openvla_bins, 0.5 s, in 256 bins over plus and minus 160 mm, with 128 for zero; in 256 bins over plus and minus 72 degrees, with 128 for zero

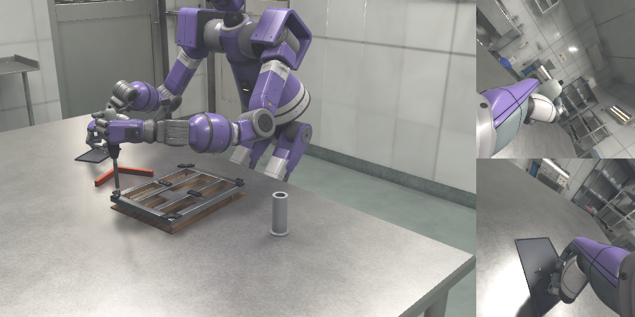R -491 -34 1860, 1 94 35, -94 13 -32, 1, tips 18 35 106, 18 59 108, 6 43 74, -10 41 66. L -385 -103 1400, -84 -24 49, 54 -26 80, 0, tips 35 -64 103, 20 -38 67, 5 -38 67, -9 -34 61. Base. Camera 636, -1 -94 -35

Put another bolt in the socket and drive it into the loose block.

129 139 128 128 128 128 4 128 128 128 128 128 128 128 128 128 128 128 128 128 132 129 128 128 128 0 128 128 128 128 129 127 128 128 128 128 128 128 128 128 128
